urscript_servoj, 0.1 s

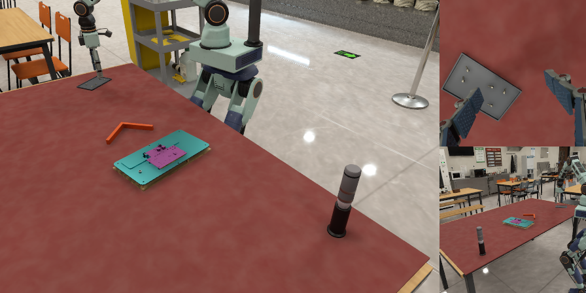R joints 39 44 -10 88 9 48 -29, 418 -398 90, 0 0 -100, 39 92 0, 99. Torso joints 329. Base. Camera 1185 1017 671, -63 -54 -56, -65 76 -1
servoj([0.6823, 0.7732, -0.1727, 1.5409, 0.1657, 0.8426, -0.5128])
rq_move(73)
set_torso([0.329])
set_base([0.000, 0.000, 0.0000])

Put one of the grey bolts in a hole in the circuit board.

servoj([0.7472, 0.8094, -0.1888, 1.4703, 0.1818, 0.8752, -0.5167])
rq_move(51)
